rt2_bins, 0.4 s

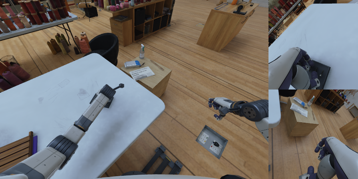R 419 -449 129, 0 0 -100, 100 0 0, 26, tips 16 18 107, 16 76 107, 6 44 75, -10 40 66, -21 39 59. L 625 173 11, 3 2 -100, -84 -54 -3, 7, tips 18 -32 106, 18 -63 108, 6 -44 74, -10 -40 66, -21 -39 60. Base. Head -3 49. Camera 127 -4 683, 65 -3 -76, -5 -100 0

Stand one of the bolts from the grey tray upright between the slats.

0 128 128 128 128 128 128 185 128 128 128 128 128 128 128 128 128 128 128 128 128 128 128 129 128 120 128 128 127 238 128 128 128 128 128 128 128 128 128 128 128 128 128 128 128 128 128 128 128 128
